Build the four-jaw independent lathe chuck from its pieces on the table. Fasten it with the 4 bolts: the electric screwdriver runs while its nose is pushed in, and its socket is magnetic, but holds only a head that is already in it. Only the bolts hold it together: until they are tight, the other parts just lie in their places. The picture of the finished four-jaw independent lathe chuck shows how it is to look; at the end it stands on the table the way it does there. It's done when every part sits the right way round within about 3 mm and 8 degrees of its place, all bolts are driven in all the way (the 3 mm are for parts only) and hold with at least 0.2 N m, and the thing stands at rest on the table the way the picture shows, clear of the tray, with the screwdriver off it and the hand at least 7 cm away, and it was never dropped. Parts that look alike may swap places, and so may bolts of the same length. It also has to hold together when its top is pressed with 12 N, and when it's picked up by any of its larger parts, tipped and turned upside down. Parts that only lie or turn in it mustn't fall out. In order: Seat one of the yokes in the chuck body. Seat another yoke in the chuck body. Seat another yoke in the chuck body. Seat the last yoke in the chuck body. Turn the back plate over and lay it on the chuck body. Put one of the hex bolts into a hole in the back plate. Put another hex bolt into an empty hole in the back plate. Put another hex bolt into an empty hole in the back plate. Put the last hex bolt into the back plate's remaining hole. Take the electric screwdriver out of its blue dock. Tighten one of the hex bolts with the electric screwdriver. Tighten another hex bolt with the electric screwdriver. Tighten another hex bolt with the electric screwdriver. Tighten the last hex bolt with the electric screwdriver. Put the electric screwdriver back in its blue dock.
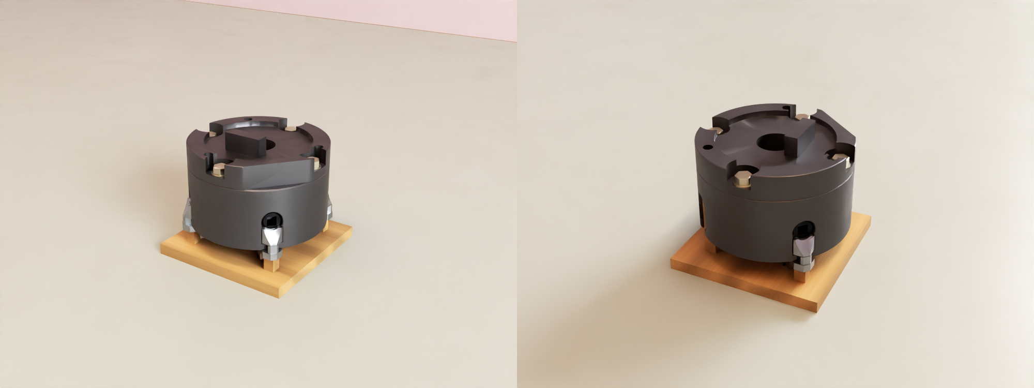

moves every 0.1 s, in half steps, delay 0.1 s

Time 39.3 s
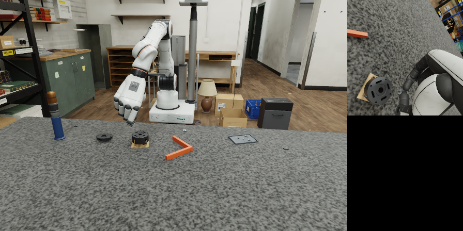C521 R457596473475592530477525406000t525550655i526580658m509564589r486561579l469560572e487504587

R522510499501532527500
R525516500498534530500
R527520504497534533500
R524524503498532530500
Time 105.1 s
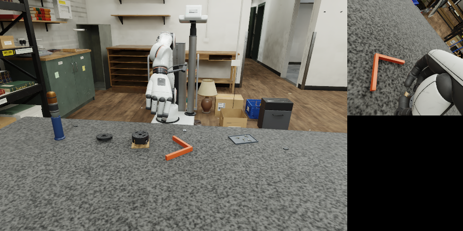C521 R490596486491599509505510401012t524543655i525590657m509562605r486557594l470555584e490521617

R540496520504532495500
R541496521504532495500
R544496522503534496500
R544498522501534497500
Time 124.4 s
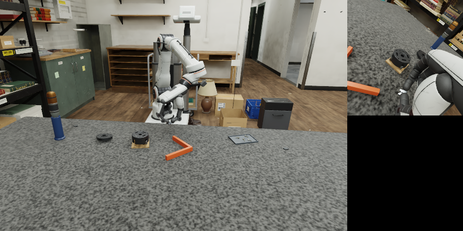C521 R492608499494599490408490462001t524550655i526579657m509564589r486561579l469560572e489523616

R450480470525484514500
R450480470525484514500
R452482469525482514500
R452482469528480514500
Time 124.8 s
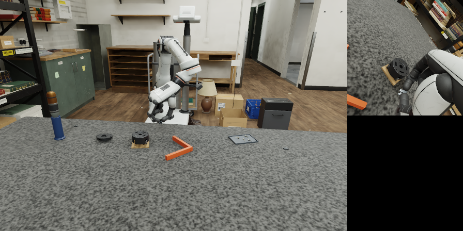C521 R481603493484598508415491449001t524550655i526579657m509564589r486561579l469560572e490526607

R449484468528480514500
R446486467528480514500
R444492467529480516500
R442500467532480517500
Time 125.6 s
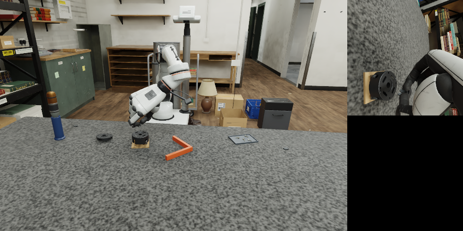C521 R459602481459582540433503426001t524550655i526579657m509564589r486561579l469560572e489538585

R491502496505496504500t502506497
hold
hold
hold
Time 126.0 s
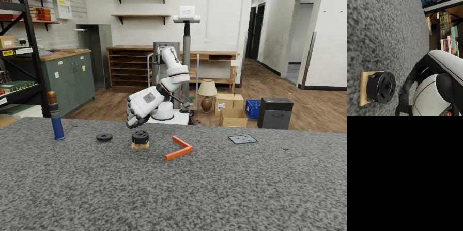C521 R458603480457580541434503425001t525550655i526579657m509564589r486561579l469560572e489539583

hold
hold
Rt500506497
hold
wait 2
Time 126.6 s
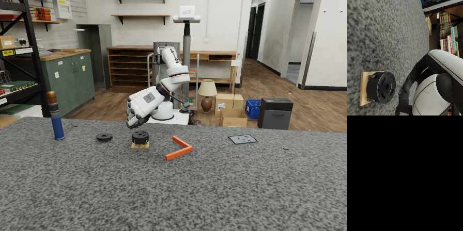C521 R458603480457580541434503425001t525550655i526579657m509564589r486561579l469560572e489538584

hold
R500500500504500503500
R502502499507500505500
R504506498512498510500
R505508497516498514500
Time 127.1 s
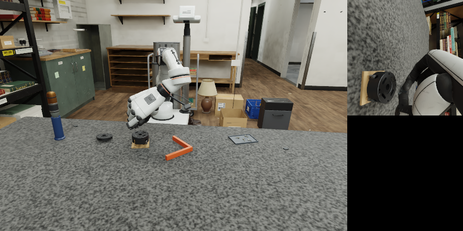C521 R458603479453576545435504424001t525550655i526579657m509564589r486561579l469560572e490541581

R505510497523498517500
R505512497525498521500
R505512497524498519500
R505512497520498516500
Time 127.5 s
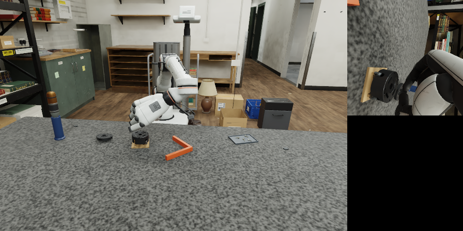C521 R459605479443561555435508424001t525550655i526579657m509564589r486561579l469560572e494550572

R504512498516498512500i501494496
R502510499511500508500
R498506501507500505500
R498504501i501494497
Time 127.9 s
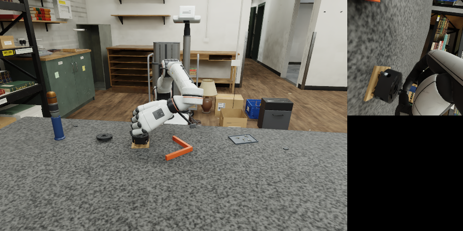C521 R459607479439552560435510425001t525550655i526579656m509564589r486561579l469560572e496555568

R499502503
R499500503
hold
hold
Rt500507497
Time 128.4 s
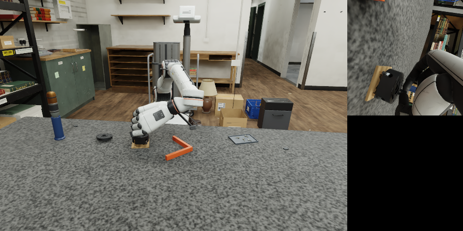C521 R460607479438551560435510425001t525550655i526579657m509564589r486561579l469560572e496555568

hold
R497498504
R496500505
hold
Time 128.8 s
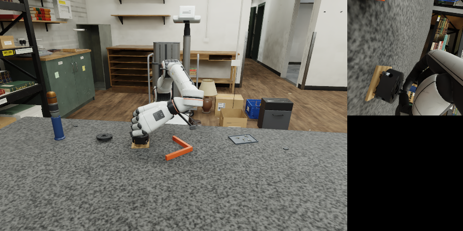C521 R459607479438551560435510425001t525550655i526579657m509564589r486561579l469560572e496555568

R497502504
hold
R497502504
hold
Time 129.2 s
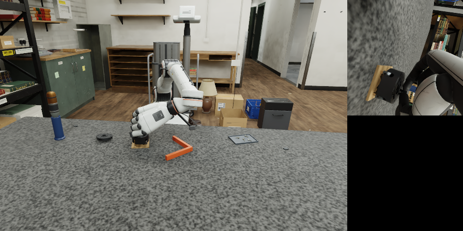C521 R459608479438551560435510425001t525550655i526579657m509564589r486561579l469560572e496555568

R498502501
R500502500
R499498503
R499498503
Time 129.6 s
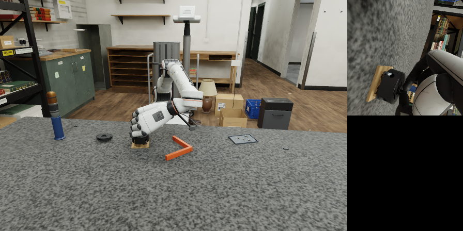C521 R459608479438551560435510425001t524550655i526579657m509564589r486561579l469560572e496555568

hold
R498498501
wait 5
Rt501504498i501496498
Rt500501500i500499500
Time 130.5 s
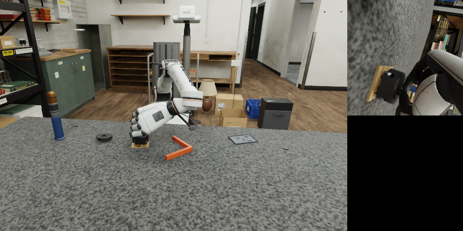C521 R459608479438551560435510425001t524550655i526579657m509564589r486561579l469560572e496555568

Rt500499500i500501500
Rt500498500i500502500
hold
Rt500499500i500503500m500499505r500498503l501498503
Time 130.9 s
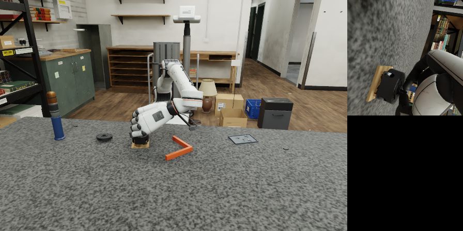C521 R459608479438551560435510425003t524548655i526581657m509564589r486561579l469560572e496555568

Rt500498500i499505500m500497510r500499505l500498505
Rt500497500i499507500m500497510r500495507l501497508
Rm499499510r500498508l501498507
Rm499500507r500500505l500500504
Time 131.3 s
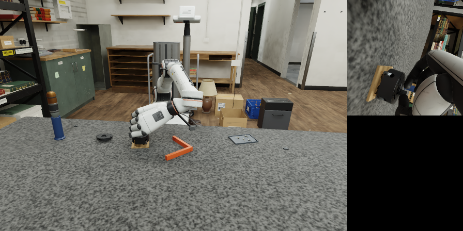C521 R459608479438551560435510425008t524546655i525588657m509561600r486557587l469556580e496555568

Rm500500503r500501505l500500502
Rm500501503r500500503l500500503
R497498504497500499500r500500503l501499503
R497498504492500498500r500499502
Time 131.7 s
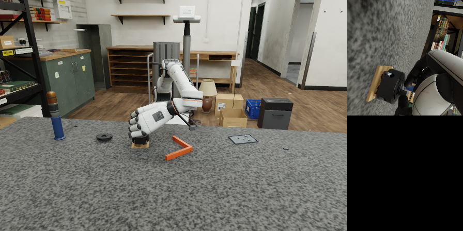C521 R459608479439552560435509425009t524545655i525589657m509562605r486558592l469556584e496554568

R497496506486500496500
R494494510478498493500
R492494511473498492500
R494494510472498490500
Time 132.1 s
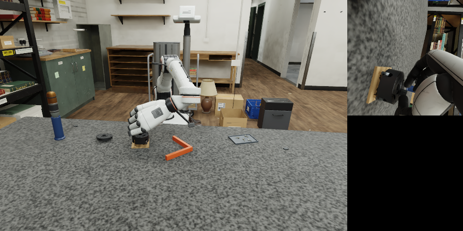C521 R458608480440560553436503423009t524545655i525589657m509562605r486557593l470555584e495549573

R496496509475498491500
R496496509480498492500
R497496506486500496500
hold
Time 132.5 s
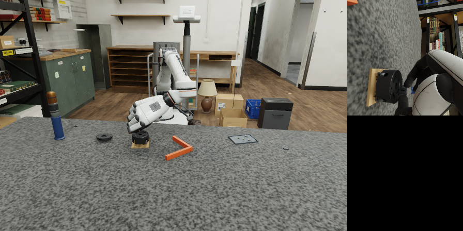C521 R458608481443572541437494423009t524545655i525589657m509562605r486557593l470555584e492540582

R499498503497500499500
R499498503
hold
hold
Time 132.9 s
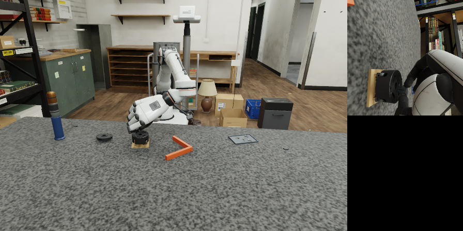C521 R458608481444573540436493423009t524545655i525589657m509562605r486557593l470555584e492539583

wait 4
Rt500503500i500497500
Rt500505500i500495500
Ri500495500
Rt500504500i501494500
Ri501494500
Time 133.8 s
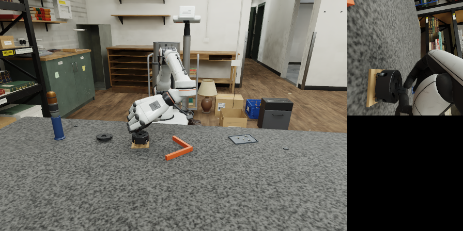C521 R458608481444573540436493423002t524550655i525584657m509562605r486557593l470555584e492539583

Rt500503499i500498499
Rt501503497i501495496m500500499r500501499l500500499
Rt502509495i502490494m500499495r500500496l501501496
Rt502513493i503485492
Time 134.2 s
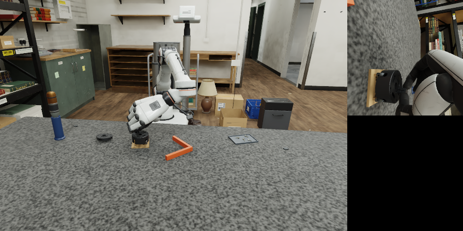C521 R458608481444573540436493423000t525551654i526581656m509562604r486557592l470556583e492539583

Ri502487493m500500495r500500496l501501496
Rt501514494i502486493m500500495r500500496l501501497
Rr500500496l500501497
Rm500500496r500501496l500501497
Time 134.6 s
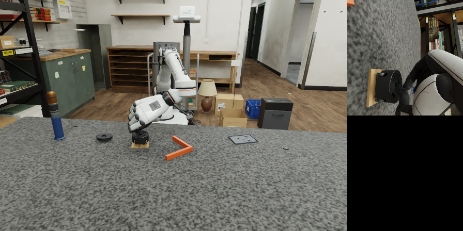C521 R458608481444573540436493423000t524551654i526580656m509562597r486557587l470557578e492539583

Rt502514494m500500496r500501496l500501497
Rm500500496r500501496l500501497
Rm500500496r500501496l500501497
Rm500501497l500501497
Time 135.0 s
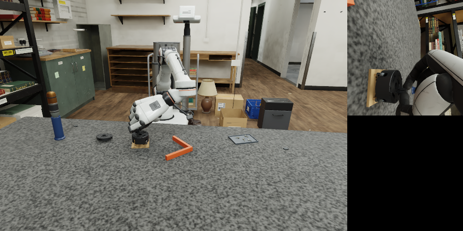C521 R458608481444573540436493423000t524551654i526580656m509562592r486558582l469559574e492539583

R496498502496500497500m500501497r499502498l500501498
R495496503492500493500m500502498
R494494506488502486500r499502499
R492494506483502482500r500502499
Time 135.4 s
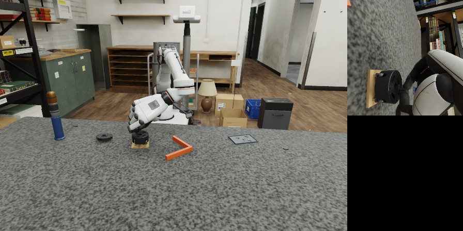C521 R457608481448577537435492424000t524551654i526580656m509564589r486560580l469560572e491537586

R491496509479500477500
R491496509476500476500
R491498509479500477500
R495500507483500482500
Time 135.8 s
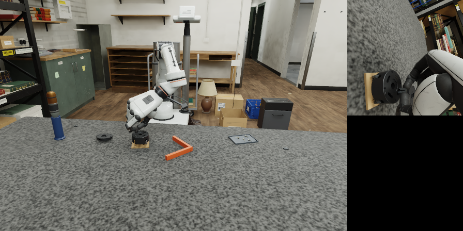C521 R456609482462589524434492425000t524551654i526580656m509564589r486561579l469560572e487531595

R497498504490500490500
R499496503
hold
R499498503499500498500
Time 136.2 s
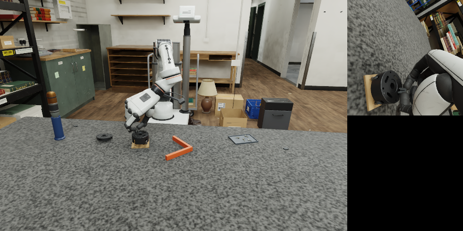C521 R456609482466592520434492426000t524551654i526580656m509564589r486561579l469560572e485529598

hold
hold
hold
R498500501
R498502501
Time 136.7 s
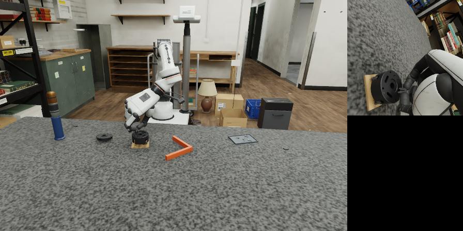C521 R456609482467592520433492426000t524551654i526580656m509564589r486561579l469560572e485529598

R499502503
R499502507
R498502505
R496502502
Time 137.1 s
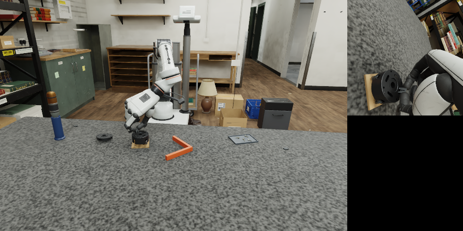C521 R456610482467592520434492426000t524551654i526580656m509564589r486561579l469560572e485529598

R496504500
R494504501
R495502503
R498500505
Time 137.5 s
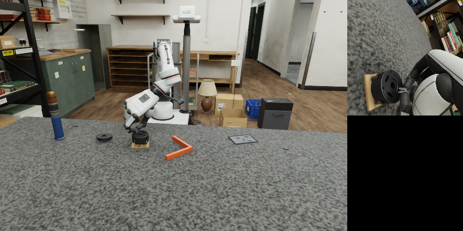C521 R456610482467592520434492426000t524552653i526580656m509564589r486561579l469560572e485529598

R499500507502502504500
R501502506506502506500
R501502502510500510500
R500502500513500516500
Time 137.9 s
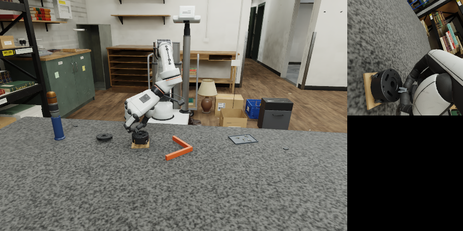C521 R455610483463590523433492426000t524552653i526580656m509564589r486561579l469560572e486530596

R501502497517500518500
R503502496518500522500
R503502496519500524500t503513494
R506502499518500522500
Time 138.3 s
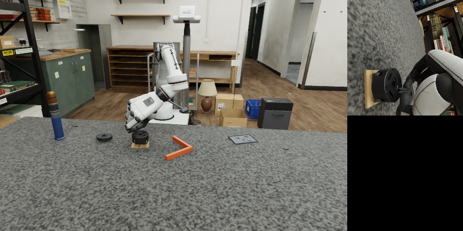C521 R455609482450580534435491425000t524552653i526580656m509564589r486561579l469560572e489535588

R504502500520500521500
R506504499520500521500
R506502499517500518500
R504500498511500512500
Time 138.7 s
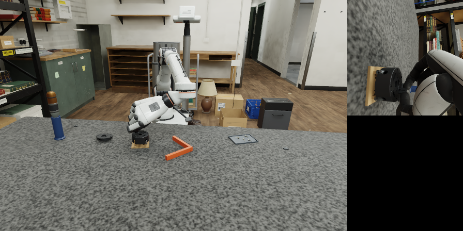C521 R456609482440567543436491424000t524552653i526581656m509564589r486561579l469560572e493541581

hold
R502500499
R502500499499500498500
R502500499495500496500
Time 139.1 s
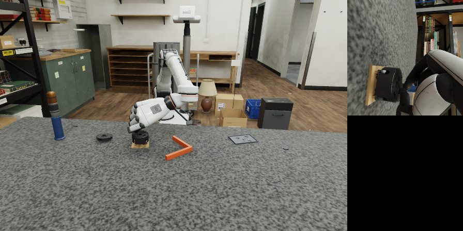C521 R456609482439565544436492424000t523552653i526580656m509564589r486561579l469560572e493542580

R499498503491500491500
R497498504489500488500
R497498504493500490500
Rt504513494
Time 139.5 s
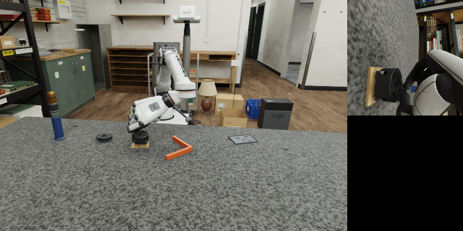C521 R456609482443572540435492424000t524552653i526580656m509564589r486561579l469560572e492539583

hold
hold
hold
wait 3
R499500503500496500500
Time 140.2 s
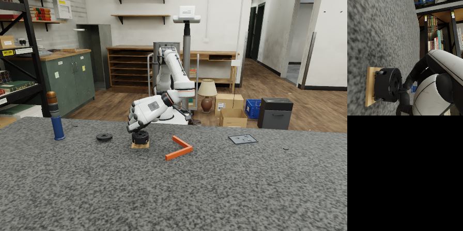C521 R456609482444572540435492424000t524552653i526580656m509564589r486561579l469560572e492539583

R497498504500494500500
R497498506496494497500
R497500506494494494500
R497500506494500494500
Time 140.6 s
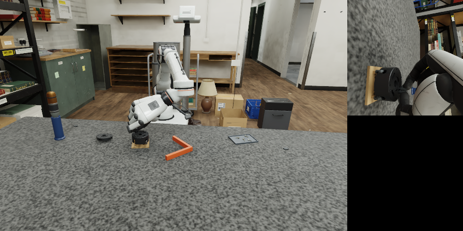C521 R456609482443574536439492421000t525552653i526581656m509564589r486561579l469560572e491536587

R497498504495508496500t503513495
R499500503500514500500
R500500500505514504500
R501500497506504506500
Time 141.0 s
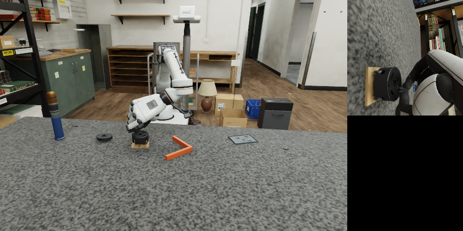C521 R456609483447574540433492427000t525552653i526580656m509564589r486561579l469560572e491539584

R502500499506496506500
R502500499505490504500
R503500501502488504500
R501500502501494502500
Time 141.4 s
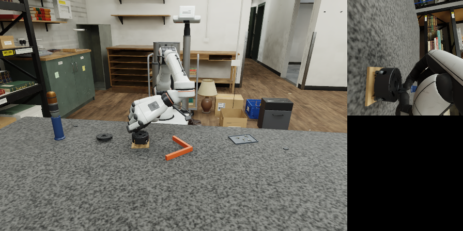C521 R456609482442571539437492423000t525552653i526580656m509564589r486561579l469560572e492538584

R499500503499504498500
hold
R497498504
hold
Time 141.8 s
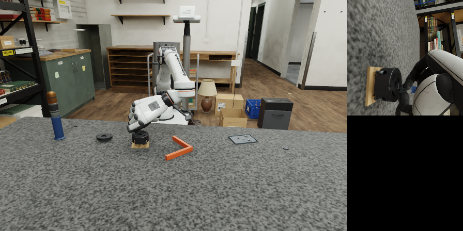C521 R456609482443572540436492424000t525552653i526580656m509564589r486561579l469560572e492539584

hold
hold
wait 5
R499500503497500499500
R499498503494500494500
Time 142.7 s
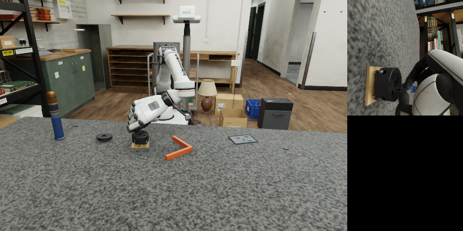C521 R456609482443572540436492424000t525552653i526580656m509564589r486561579l469560572e492538584

R497496504492498486500t502513495
R496494505490496481500
R496494505485496476500
R496494505482496475500
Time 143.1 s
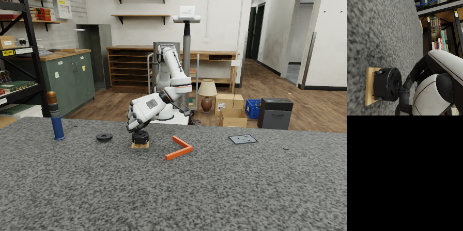C521 R456609482451580535436494423000t525551654i526580656m509564589r486561579l469560572e489534590

R496496505482498478500
R497496504483500482500
R496498502487500489500
R498498501493500495500
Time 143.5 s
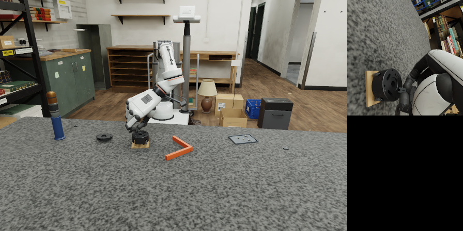C521 R456609482463590524436495423000t525551654i526580656m509564589r486561579l469560572e486530597

R499498503
hold
hold
hold
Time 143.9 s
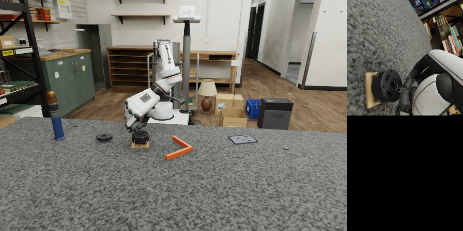C521 R456609482464591523436494423000t525551654i526580656m509564589r486561579l469560572e486530597

hold
R499500503
R499502503
R499502503
R497502504
R497502504
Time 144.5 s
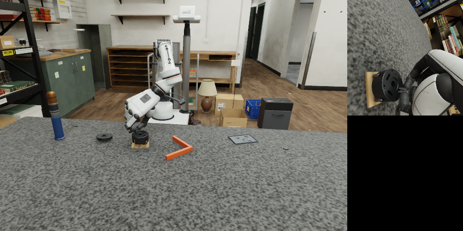C521 R456610482464591523436494423000t525551654i526580656m509564589r486561579l469560572e486530597

R496502502
R494504501
hold
R497502504
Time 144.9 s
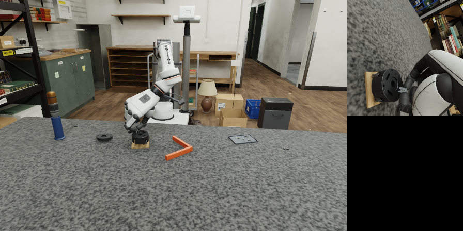C521 R455610482465591522436494423000t525552653i526580656m509564589r486561579l469560572e485530598

R498500505503500501500
R499502507505500504500
R500502504506500508500
R501500502512500514500
